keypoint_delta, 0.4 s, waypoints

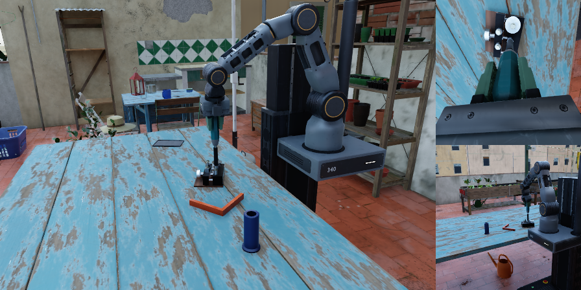R -20 296 1086, -3 98 17, 97 -1 25, 29. Base. Camera 1277, -1 32 95, 100 3 0

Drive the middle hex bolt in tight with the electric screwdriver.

R500505500528499507471500493 B500500500
